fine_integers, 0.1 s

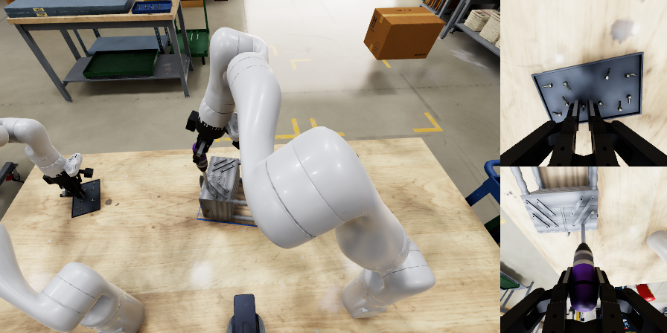R 392 98 314, 9 37 -93, -97 26 0, 33. L 485 600 30, 0 0 -100, -99 -10 0, 12. Camera -84 -5 821, 63 -4 -77, -7 -100 0
39160,9822,31371,-17176,22314,3420,3306,48453,60034,2972,23319,-21043,-3,1240

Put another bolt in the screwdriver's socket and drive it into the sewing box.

39092,9845,30841,-17200,22338,3288,2185,48481,60433,2972,23324,-21033,-2,1239
